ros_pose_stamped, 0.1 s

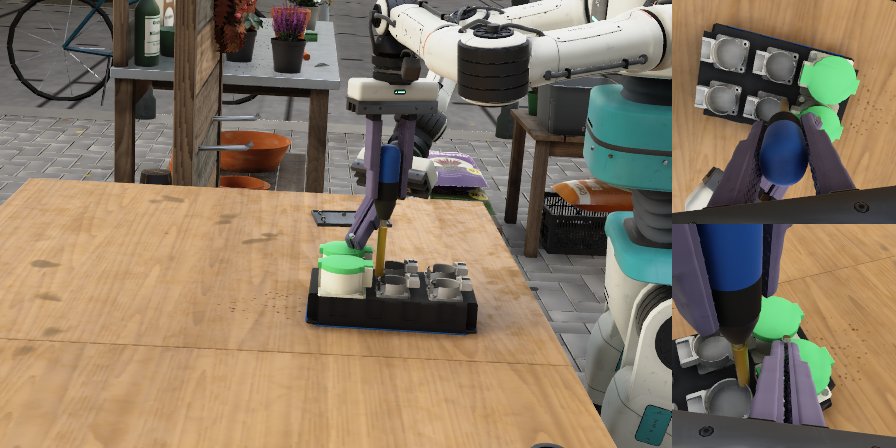R 483 135 867, 32 72 -61, 92 -40 0, 3. L 442 144 953, 0 1 -100, 88 47 0, 36. Base. Camera 337 1789 1363, 10 -96 -27, -99 -12 6
right_pose: {position: {x: 0.4834, y: 0.1349, z: 0.8668}, orientation: {x: -0.751, y: -0.491, z: -0.372, w: 0.240}}
right_gripper: {position: 0.0027}
left_pose: {position: {x: 0.4421, y: 0.1442, z: 0.9528}, orientation: {x: -0.514, y: -0.858, z: -0.004, w: 0.004}}
left_gripper: {position: 0.0363}
base: {forward: 0.0000, left: 0.0000, turn_left: 0.000}

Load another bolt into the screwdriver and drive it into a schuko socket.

right_pose: {position: {x: 0.4825, y: 0.1324, z: 0.8541}, orientation: {x: -0.757, y: -0.491, z: -0.361, w: 0.234}}
right_gripper: {position: 0.0000}
left_pose: {position: {x: 0.4432, y: 0.1434, z: 0.9527}, orientation: {x: -0.514, y: -0.857, z: -0.003, w: 0.022}}
left_gripper: {position: 0.0263}
base: {forward: -0.0001, left: -0.0001, turn_left: 0.000}
